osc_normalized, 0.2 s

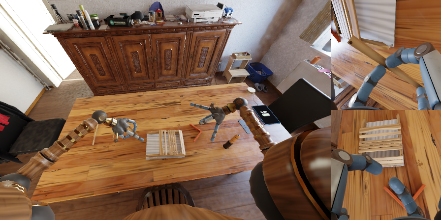R 518 -324 258, 0 79 -62, 58 -50 -64, 24, tips 0 -22 163, 146 0 158, 0 22 163, -146 0 158. L 556 166 176, 0 -55 -83, -65 64 -42, 7, tips 0 13 162, 121 0 175, 0 -14 162, -121 0 175. Base. Camera 110 -11 987, 61 -9 -79, -14 -99 0

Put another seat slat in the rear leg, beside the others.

[-0.001, 0.277, -0.065, 0.204, 0.161, -0.114, 0.75, 0.000, 0.000, 0.000, 0.000, 0.000, 0.000, 0.000, 0.000, 0.000, 0.000, 0.000, 0.000, -0.085, -0.134, 0.046, -0.293, -0.145, -0.160, 1.00, 0.000, 0.000, 0.000, 0.000, 0.000, 0.000, 0.000, 0.000, 0.000, 0.000, 0.000, 0.000, 0.000, 0.000, 0.000]
